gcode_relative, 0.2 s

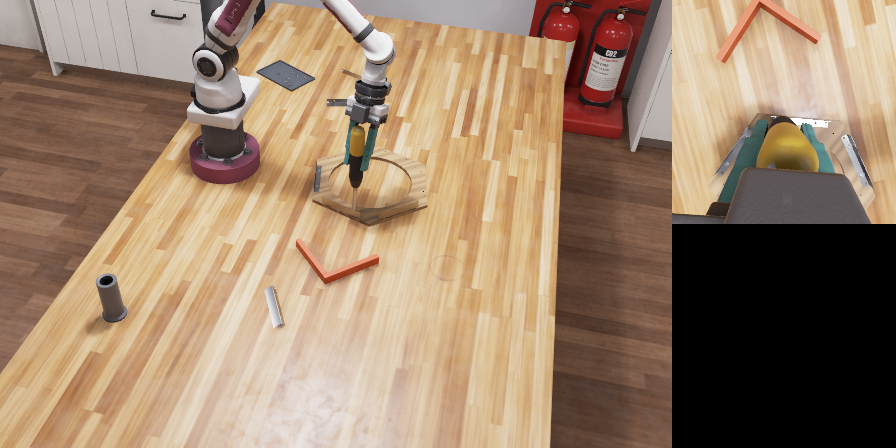R 352 -113 157, -9 -29 -95, -95 31 -1, 31. Camera 603 -1361 1107, -17 73 -66, 97 25 2

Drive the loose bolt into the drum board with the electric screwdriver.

G91 G1 X0.0 Y0.0 Z0.0 A0.0 B0.0 C0.0 S0.0
